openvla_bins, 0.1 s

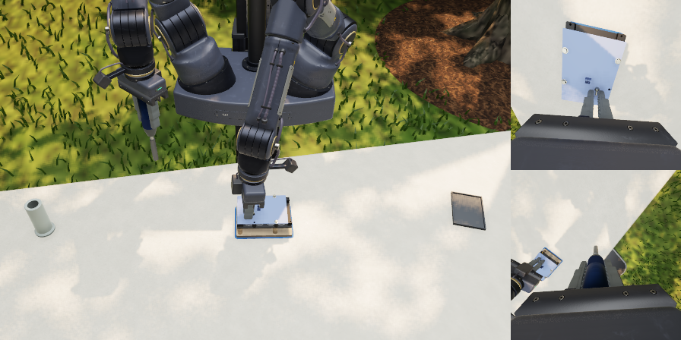R -244 -117 1076, -1 72 70, -77 -45 46, 32. L -17 101 1132, -9 72 68, 13 69 -71, 7. Base. Camera 920, 0 -72 -69

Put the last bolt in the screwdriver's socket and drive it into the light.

128 128 128 128 128 128 0 128 128 128 128 128 128 1 128 128 128
